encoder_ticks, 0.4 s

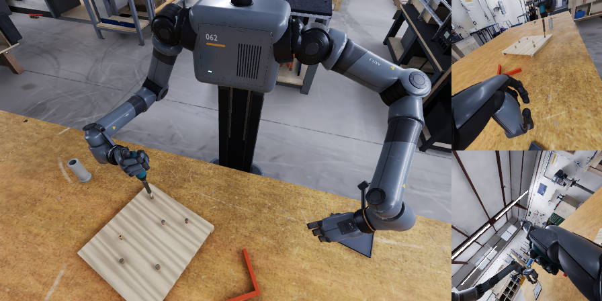R joints -7 24 9 105 131 -77 7, 431 -166 1039, -39 89 24, 92 35 17, 0, tips 69 94 79, 24 40 81, 6 37 76, -12 30 67. L joints 10 78 -31 95 117 -59 -53, 430 371 837, -29 -16 -94, -57 82 4, 2, tips 17 -34 108, 25 -60 109, 6 -44 75, -13 -40 67. Torso joints 706. Base. Camera 780 136 1542, -63 -15 -76, -25 97 2
1965,2324,2152,3238,3535,1170,2128,0,69,94,79,24,40,81,6,37,76,-12,30,67,2161,2933,1695,3126,3383,1372,1446,2,17,-34,108,25,-60,109,6,-44,75,-13,-40,67,706,0,0,2048

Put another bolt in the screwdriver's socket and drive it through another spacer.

1966,2322,2148,3229,3530,1166,2118,0,66,95,79,24,40,75,6,38,71,-12,32,62,2160,2934,1695,3127,3384,1373,1446,2,17,-34,108,25,-59,109,6,-44,76,-13,-40,68,706,0,0,2048
